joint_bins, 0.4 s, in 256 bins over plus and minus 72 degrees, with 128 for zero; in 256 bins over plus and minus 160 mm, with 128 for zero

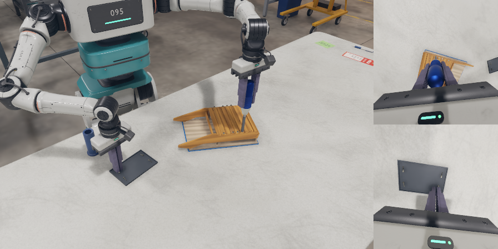R joints 62 36 -76 91 -112 88 36, 472 -182 18, -2 -1 -100, 29 -96 0, 4. L joints 94 37 -89 67 -89 94 -148, 581 281 202, 2 0 -100, 5 -100 0, 37. Torso joints 355. Base. Camera 1227 -339 809, -67 39 -63, 51 86 0

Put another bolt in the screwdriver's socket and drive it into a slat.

128 128 128 128 128 127 128 13 130 127 127 127 129 129 133 54 130 128 128 128
